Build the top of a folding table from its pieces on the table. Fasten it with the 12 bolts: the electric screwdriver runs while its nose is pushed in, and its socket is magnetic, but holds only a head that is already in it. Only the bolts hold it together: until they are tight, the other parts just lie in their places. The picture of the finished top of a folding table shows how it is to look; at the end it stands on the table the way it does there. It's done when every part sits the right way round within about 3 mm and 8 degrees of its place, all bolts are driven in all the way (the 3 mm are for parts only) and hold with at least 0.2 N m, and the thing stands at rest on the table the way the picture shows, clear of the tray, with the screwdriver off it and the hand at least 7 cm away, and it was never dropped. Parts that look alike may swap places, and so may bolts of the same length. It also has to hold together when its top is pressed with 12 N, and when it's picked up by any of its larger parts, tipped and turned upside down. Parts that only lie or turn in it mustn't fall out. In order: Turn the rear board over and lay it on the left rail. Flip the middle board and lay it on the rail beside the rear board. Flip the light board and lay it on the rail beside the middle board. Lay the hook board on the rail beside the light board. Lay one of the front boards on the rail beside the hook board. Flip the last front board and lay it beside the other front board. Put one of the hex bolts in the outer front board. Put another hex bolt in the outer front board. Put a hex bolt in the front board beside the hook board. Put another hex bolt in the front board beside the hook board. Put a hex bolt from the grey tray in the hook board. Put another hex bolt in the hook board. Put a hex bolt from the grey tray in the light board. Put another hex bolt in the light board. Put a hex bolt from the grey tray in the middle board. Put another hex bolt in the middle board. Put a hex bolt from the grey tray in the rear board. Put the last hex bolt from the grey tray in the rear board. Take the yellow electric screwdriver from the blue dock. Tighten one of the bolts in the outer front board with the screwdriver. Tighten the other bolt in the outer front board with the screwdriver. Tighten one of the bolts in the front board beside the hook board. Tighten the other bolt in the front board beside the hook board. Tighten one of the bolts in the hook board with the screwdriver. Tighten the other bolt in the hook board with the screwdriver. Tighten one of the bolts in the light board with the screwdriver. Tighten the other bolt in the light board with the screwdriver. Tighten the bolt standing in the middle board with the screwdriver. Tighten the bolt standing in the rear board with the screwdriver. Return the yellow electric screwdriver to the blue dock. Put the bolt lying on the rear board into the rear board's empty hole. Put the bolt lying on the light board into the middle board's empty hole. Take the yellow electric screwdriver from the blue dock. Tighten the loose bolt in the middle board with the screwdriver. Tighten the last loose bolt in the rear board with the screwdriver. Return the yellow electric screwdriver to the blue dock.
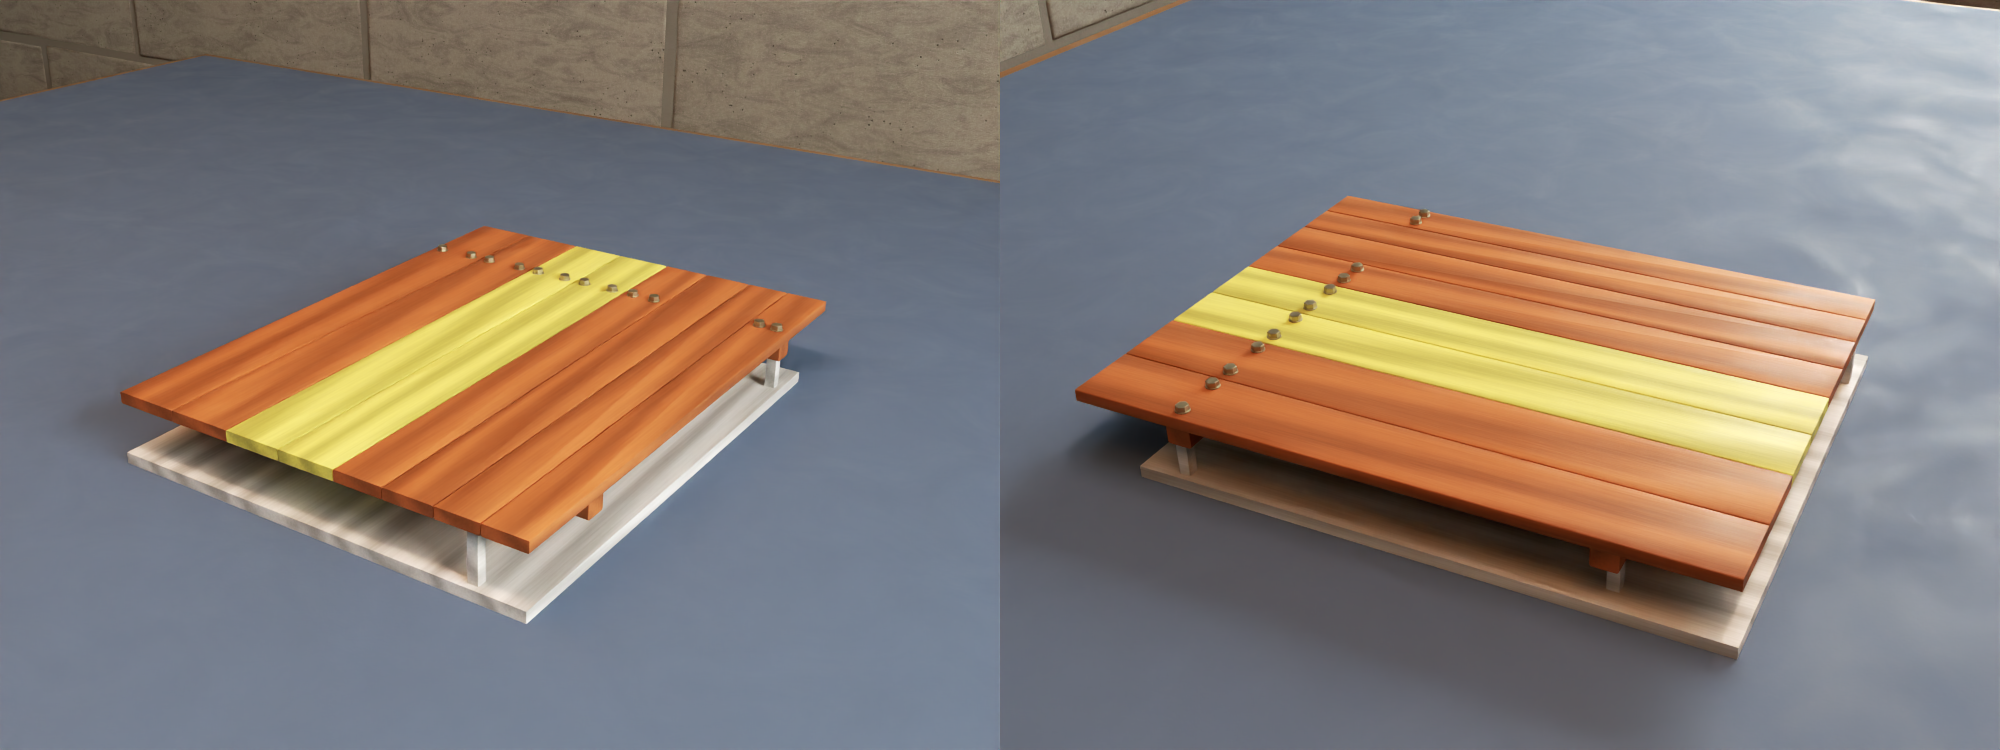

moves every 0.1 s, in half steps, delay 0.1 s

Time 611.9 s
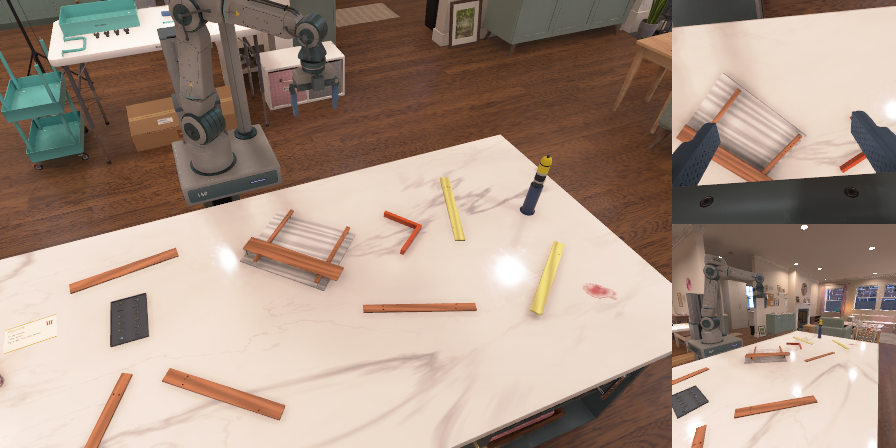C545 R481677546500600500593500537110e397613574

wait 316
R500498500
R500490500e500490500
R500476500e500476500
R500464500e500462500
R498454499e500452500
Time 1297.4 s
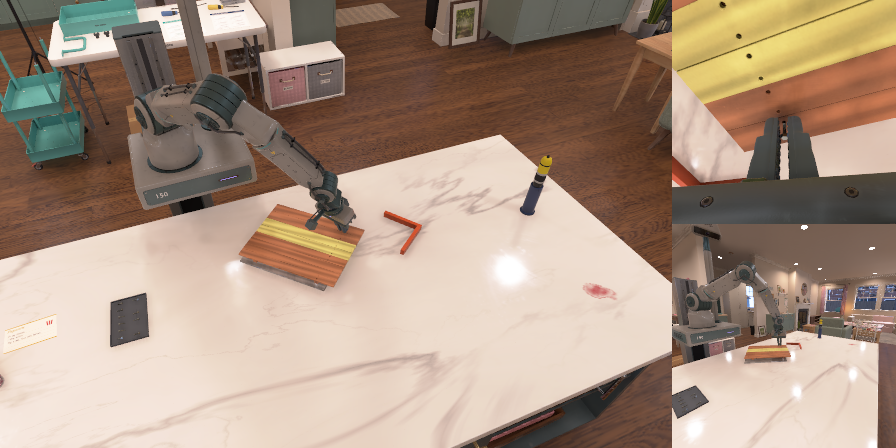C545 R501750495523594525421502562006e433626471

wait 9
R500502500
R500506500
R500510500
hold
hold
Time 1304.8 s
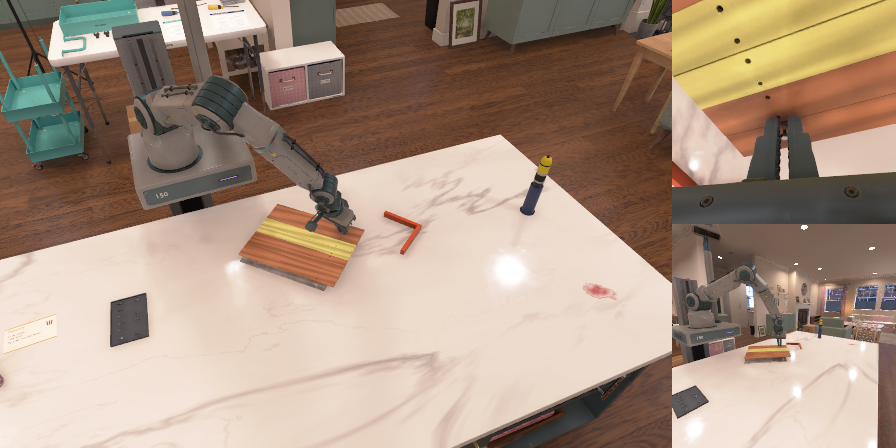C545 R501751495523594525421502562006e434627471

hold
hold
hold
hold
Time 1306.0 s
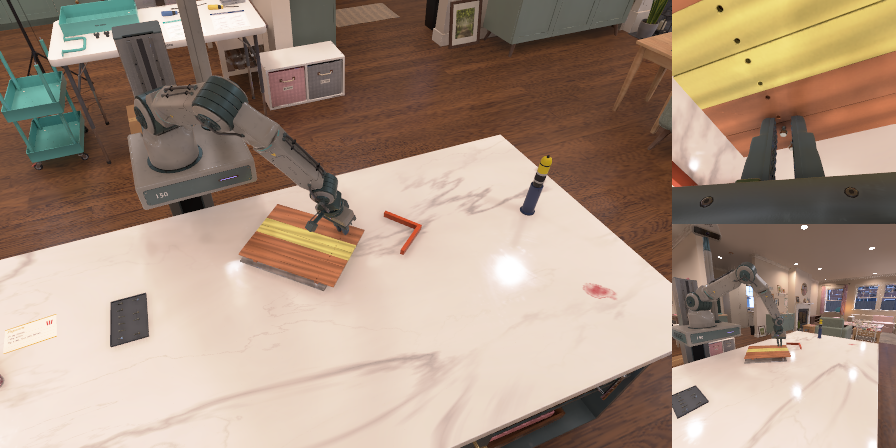C545 R501751495523594525421502562012e434627471

R498496500
R494482497
R485470491497502504500
R455474477490504508500
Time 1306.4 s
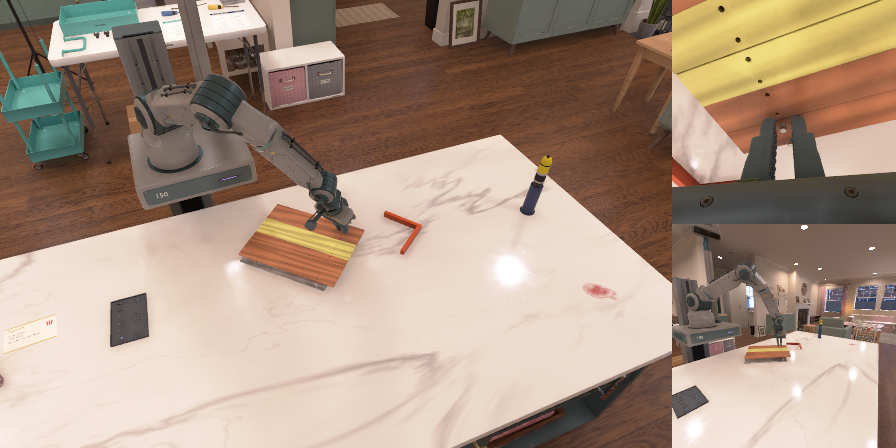C545 R500749495522594525421502562012e433626471

R425486467485508514500
R404494458483510517500
R399498454481510517500
R395502454480510519500
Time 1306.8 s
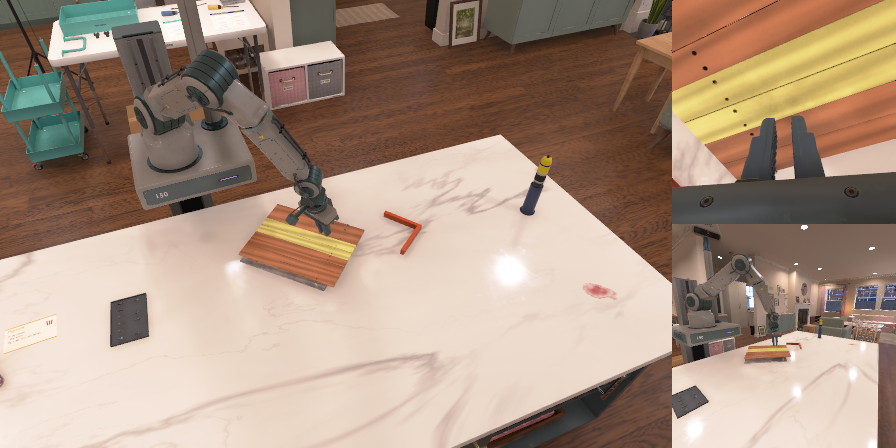C545 R484746488514598514425502566012e430616476

R392502455480510521500
R391502453480510521500
R391504453480512521500
R395504454482512521500
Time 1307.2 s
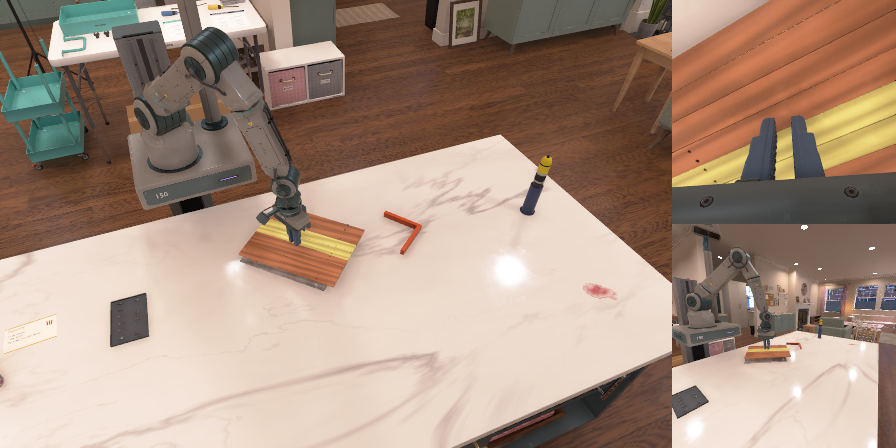C545 R462747478502600499430502572012e429607485

R399504454482510521500
R399506452481510523500
R397506454483510523500
R395504454483512523500
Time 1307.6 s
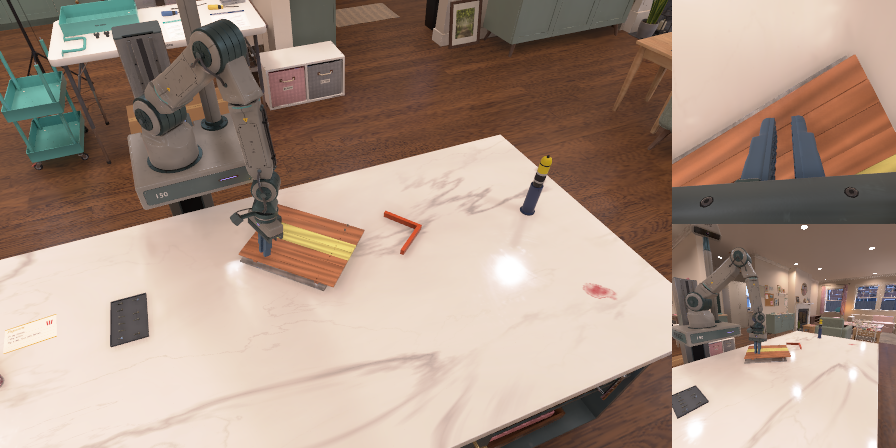C545 R441748468486598487436501577012e433605493

R393502453483512523500
R394500456483510523500
R396500456483510523500
R396500456483510523500
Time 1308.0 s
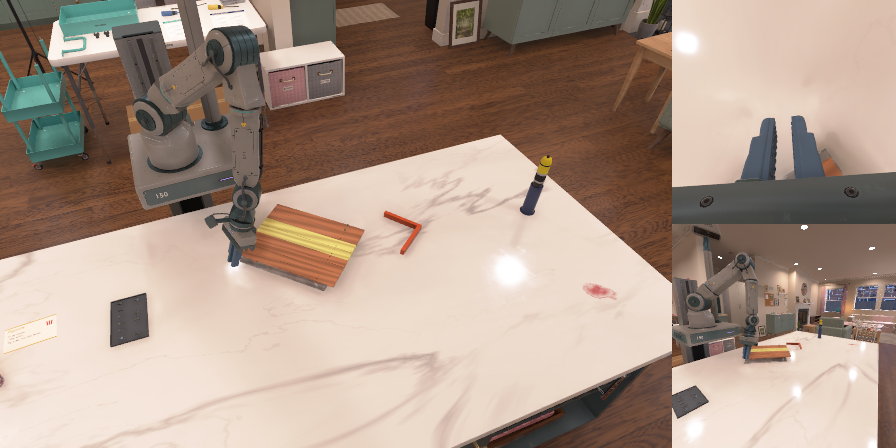C545 R419748459470593478442500582012e439609497

R394500458485510524500
R394498458485512524500
R394496456485512526500
R396498456487510526500
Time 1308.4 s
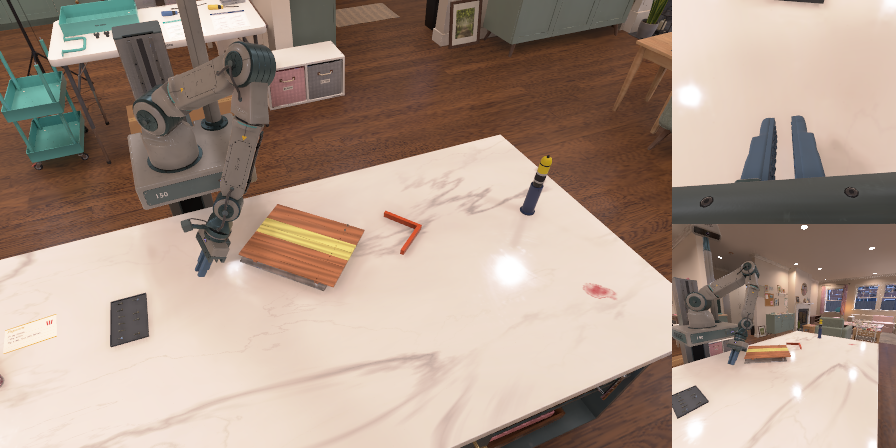C545 R397748450453584472450500586012e447619499

R396498458487510526500
R394498458487512524500
R394496458487512524500
R396496458489510524500
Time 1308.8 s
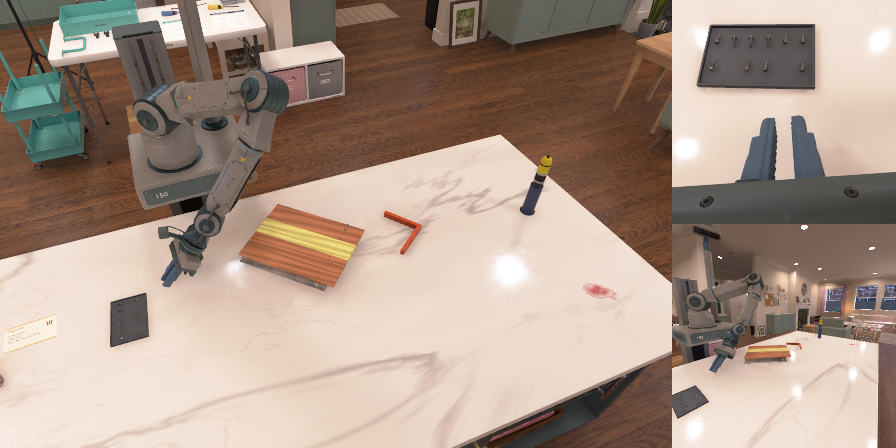C545 R375747441437571470457500590012e453635495

R398496456489510526500
R402502457489510524500
R410510461492510523500
R434522473495508517500
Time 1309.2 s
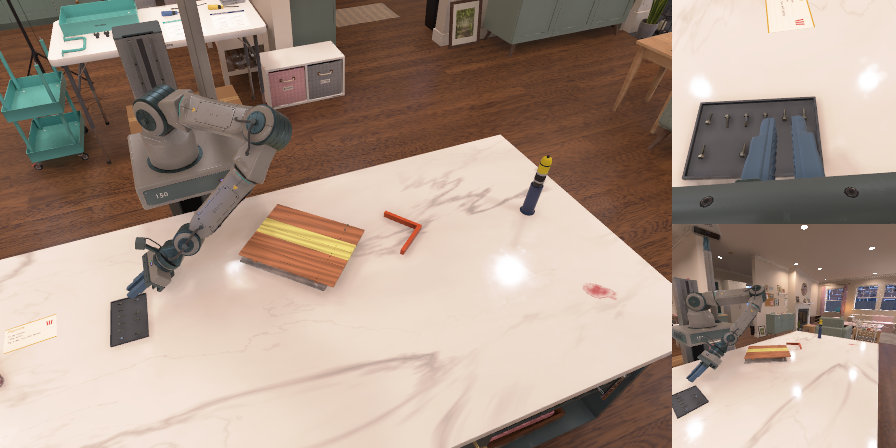C545 R354747432423557471464499593012e454653486

R460534484496504511500
R483538493
R494532497
R498520498
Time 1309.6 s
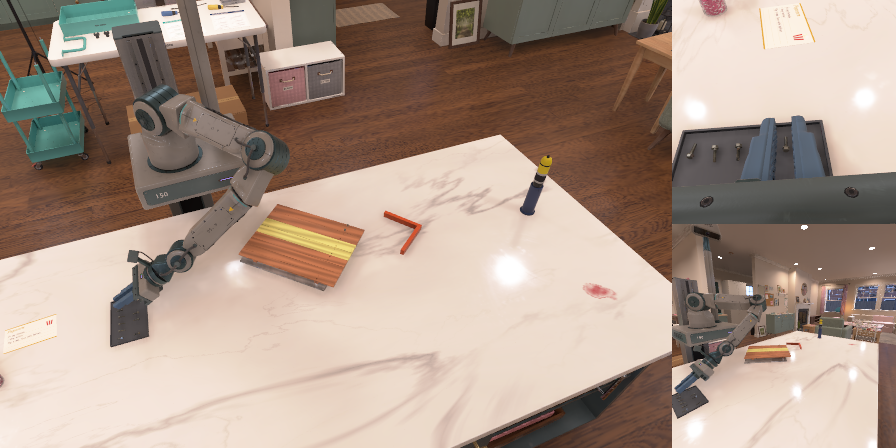C545 R346754429418550471466499594012e452668481

hold
hold
hold
hold
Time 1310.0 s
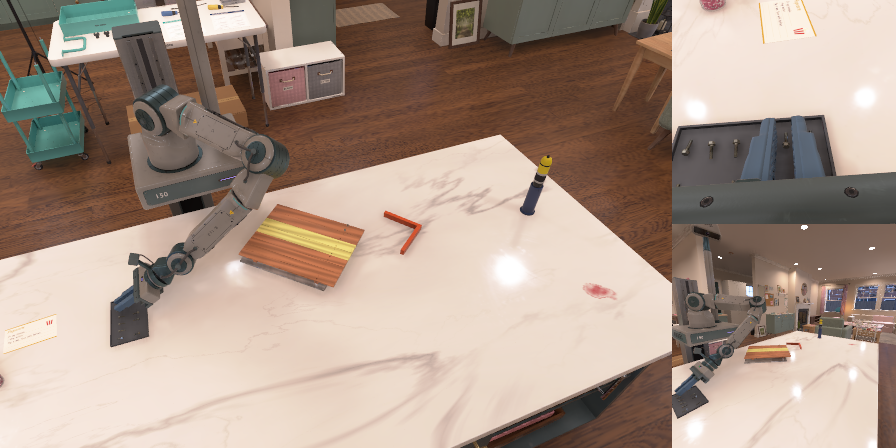C545 R346755429419550471466499594012e452670481

hold
hold
hold
hold
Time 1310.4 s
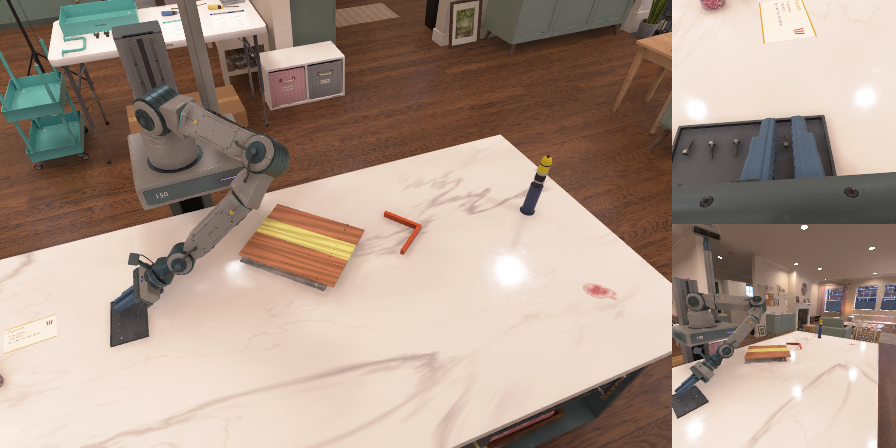C545 R346755429419550471466499594012e452670481

hold
hold
hold
hold
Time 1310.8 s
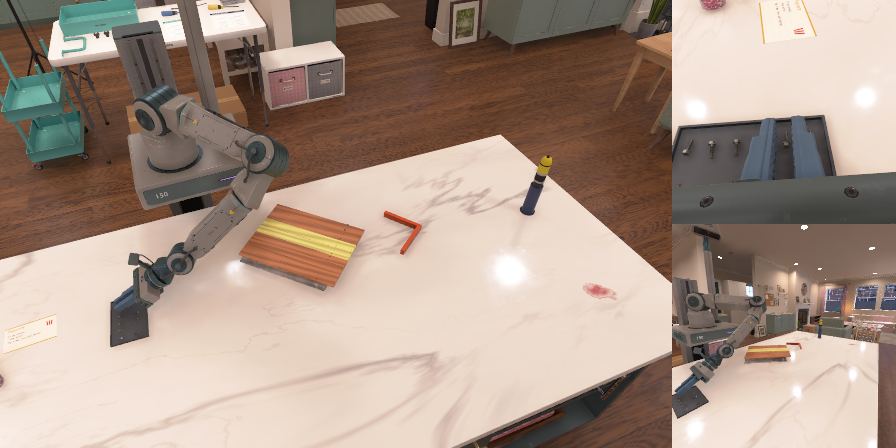C545 R346755429419550471466499594012e452670481

hold
hold
hold
hold
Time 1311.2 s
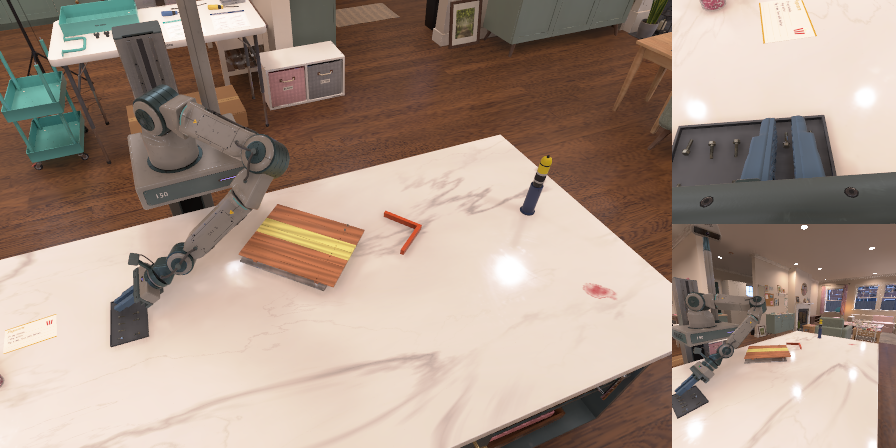C545 R346755429419550471466499594012e452670481

hold
hold
hold
hold
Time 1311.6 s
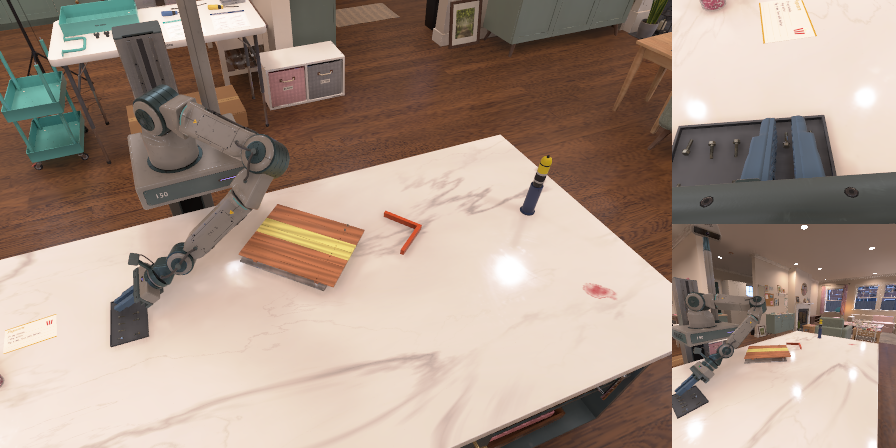C545 R346755429419550471466499594012e452670481

hold
hold
hold
hold
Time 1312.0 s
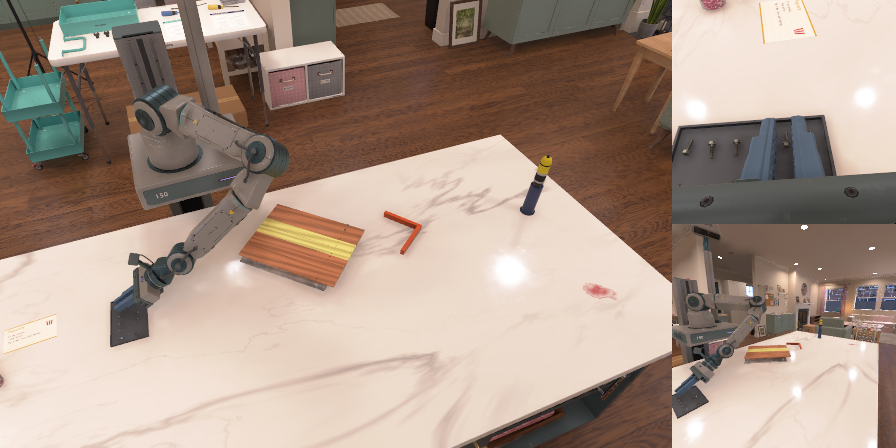C545 R346755429419550471466499594012e452670481

hold
hold
hold
hold
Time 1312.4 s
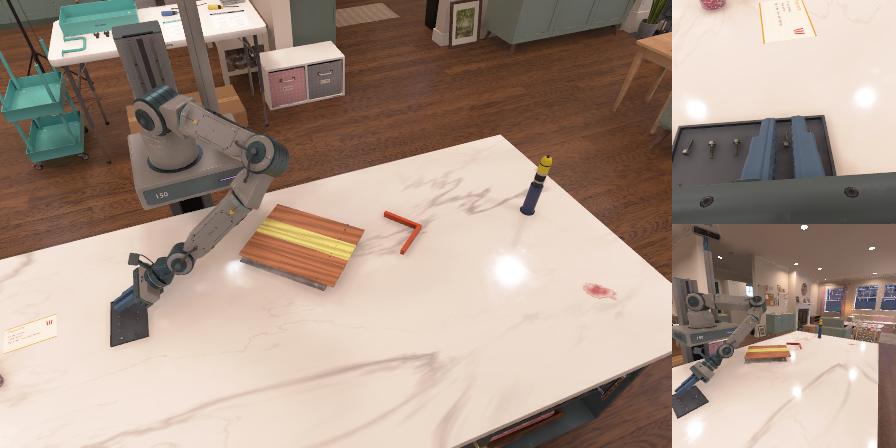C545 R346755429419550471466499594012e452670481

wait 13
R500504502500502500500
R502510502500504500500
R502512502500506500500
R500510500
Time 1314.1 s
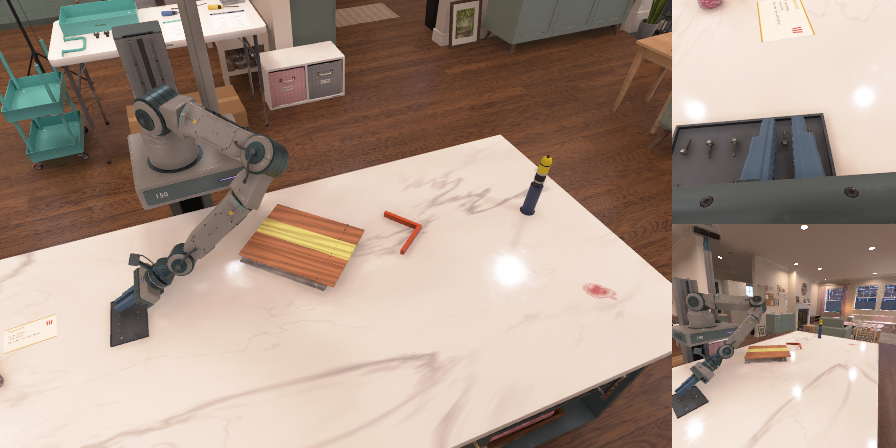C545 R346756429418550472468499595012e451670480

R498510500500502500500
R498510502
R500508502
R500506500
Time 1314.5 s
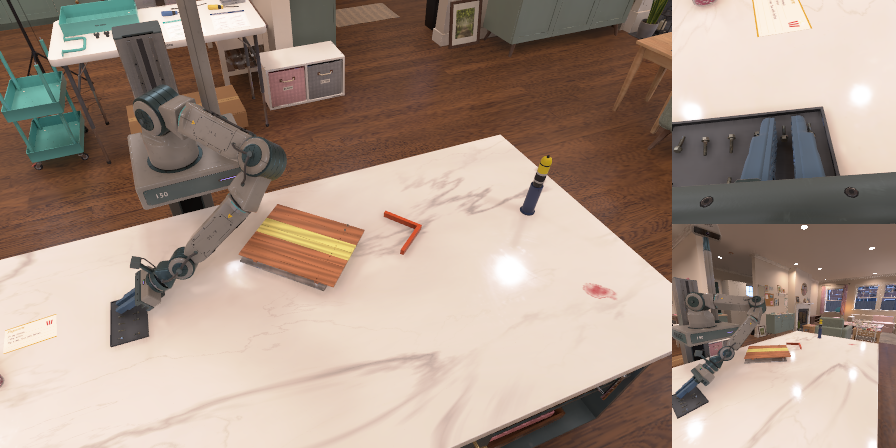C545 R346759429418550474470499595012e450670478

R500506500
hold
hold
hold
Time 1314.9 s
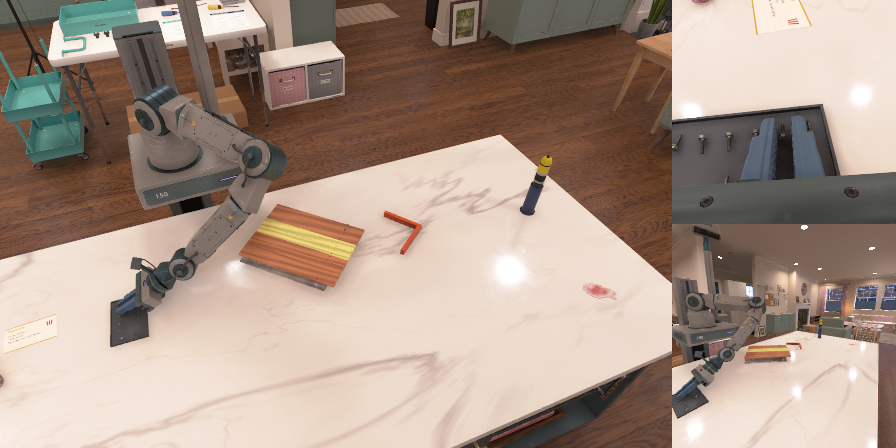C545 R346759429417550474470499595012e450671478

hold
hold
hold
hold
hold
hold
hold
hold
R500502500500500500488
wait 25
R500498500
R502482502
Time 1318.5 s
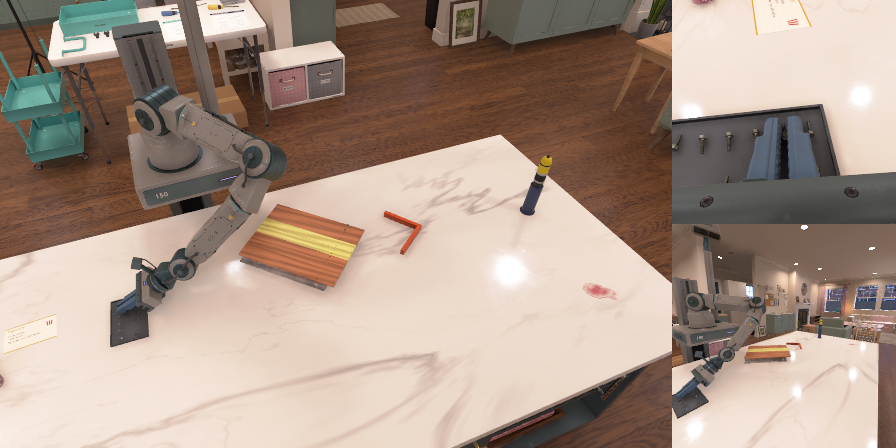C545 R346759429417550474470499595006e450671478

R505462505500500498500
R517444509501500496500
R534440515504498491500
R565456524507494485500
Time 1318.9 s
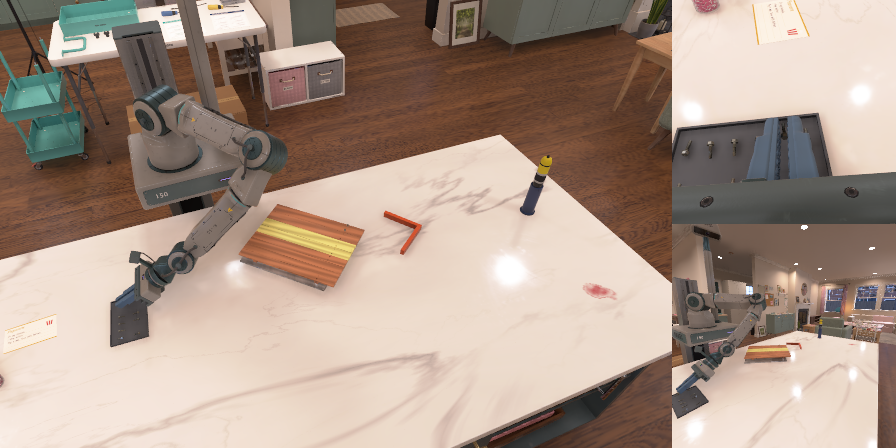C545 R348753430418551474469500595006e451664480

R589478533510492479500
R603494538511490476500
R607498538511490474500
R609500539513490474500
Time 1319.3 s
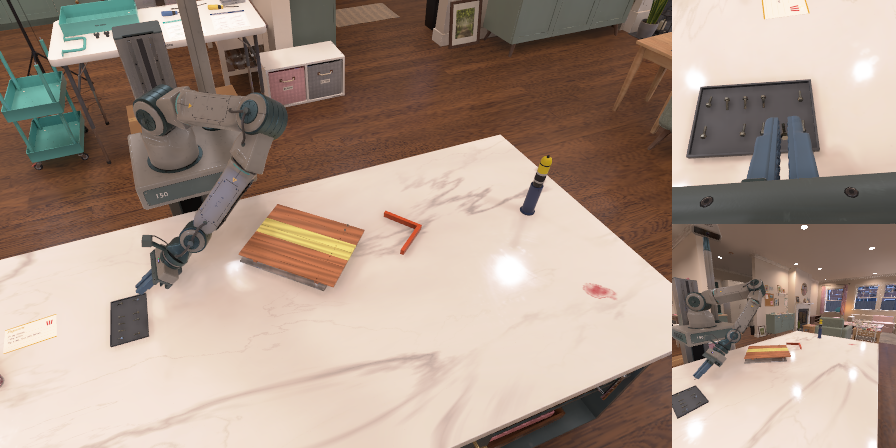C545 R364746436428564473464499593006e452642487

R608502541513490474500
R606502540513490474500
R606500542515490476500
R606498540515490476500
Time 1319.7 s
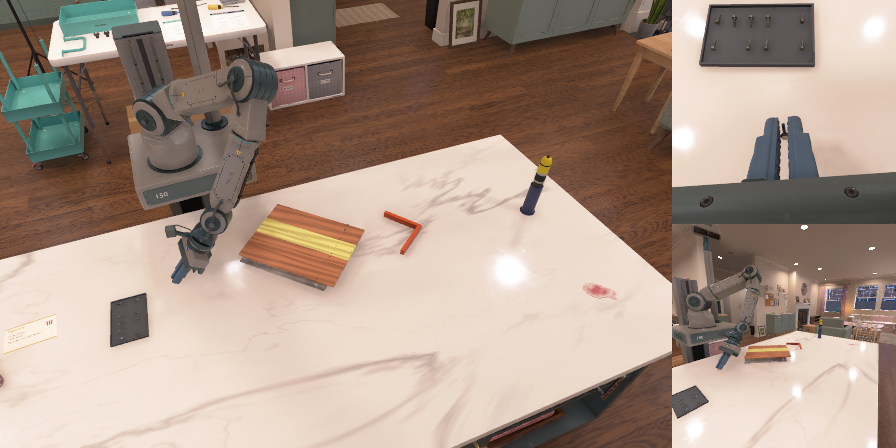C545 R387746445443578474456498590006e447624493

R608498543515490474500
R608500545517492475500
R607500547517490477500
R606500544517490477500
